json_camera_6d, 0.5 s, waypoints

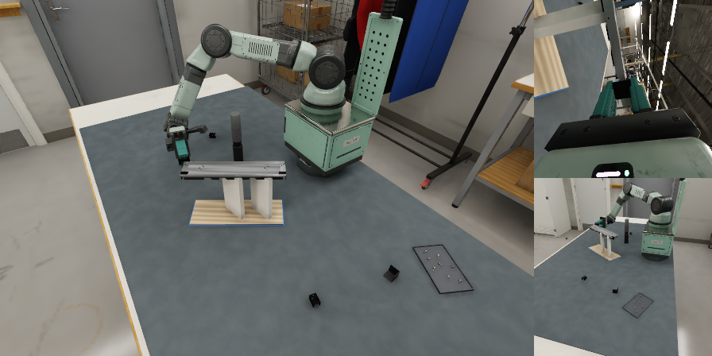R -259 -61 908, 35 61 -71, 0 -76 -65, 27. Camera 1482, 0 -76 -65
{"arm": {"position": [-0.259, -0.061, 0.908], "rotation": [0.938, -0.224, 0.265, 0.002, -0.760, -0.649], "gripper": 0.027}}

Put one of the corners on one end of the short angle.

{"arm": {"position": [-0.256, -0.058, 0.905], "rotation": [0.938, -0.224, 0.266, 0.003, -0.759, -0.651], "gripper": 0.025}}
